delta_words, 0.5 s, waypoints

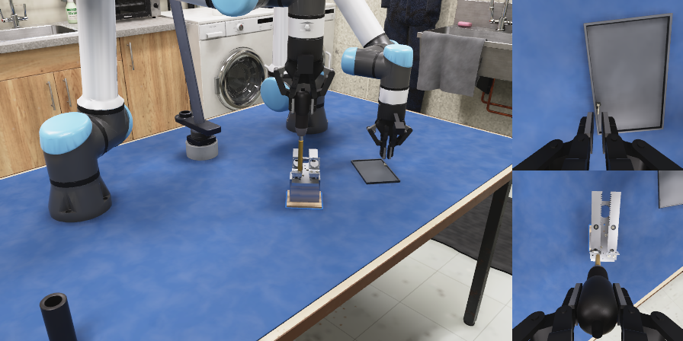R 101 318 1002, -1 100 5, 100 1 -6, 35. L 375 540 1239, 0 100 0, -100 0 0, 9. Camera 592, -1 44 90, 100 1 0

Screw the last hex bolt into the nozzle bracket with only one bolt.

R up 1 close 35 L open 1
